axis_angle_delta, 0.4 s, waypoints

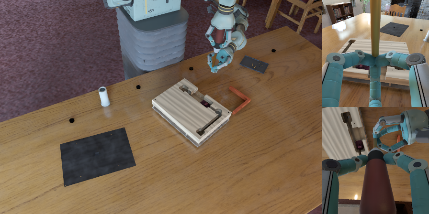R 510 91 330, 1 1 -100, 42 91 1, 26, tips 0 -22 145, 21 11 146, -14 9 143. L 506 89 180, 41 -91 -12, -76 -41 50, 0, tips 0 8 133, 7 -3 133, -6 -4 132. Base. Camera 1208 -554 1002, -56 30 -77, 45 89 1

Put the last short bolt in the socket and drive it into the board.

right position: 0.0 0.0 -0.2; rotation: 0.33 -0.05 -0.94 0.3; gripper: 1.1; thumb: -0.2 2.3 -1.3; index: -3.0 -1.8 -2.1; middle: 2.5 -1.6 -1.9
left position: 0.0 0.1 0.0; rotation: 0.18 0.97 0.16 0.5; thumb: 0.0 -0.4 -0.3; index: -0.4 0.5 -0.3; middle: 0.4 0.2 -0.3
base: 0.0 0.0 0.0
